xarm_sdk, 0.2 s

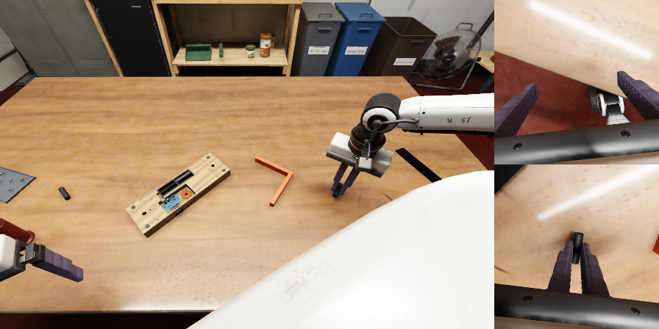R 308 -439 33, 0 0 -100, 89 46 0, 13. L 400 266 84, 0 0 -100, -1 -100 0, 128. Base. Head -30 50. Camera 137 -39 553, 56 -32 -77, -50 -87 0
right.set_servo_cartesian([307.6, -439.1, 32.5, -179.7, 0.1, 117.5])
right.set_gripper_position(86)
left.set_servo_cartesian([399.8, 266.1, 84.5, 179.8, -0.2, -0.3])
left.set_gripper_position(850)
base.move(0.0, 0.0, 0.0)
head.move(-30.0, 50.1)

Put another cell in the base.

right.set_servo_cartesian([312.6, -430.5, 70.5, -179.7, 0.1, 117.0])
right.set_gripper_position(0)
left.set_servo_cartesian([399.8, 266.2, 84.5, 179.8, -0.2, -0.3])
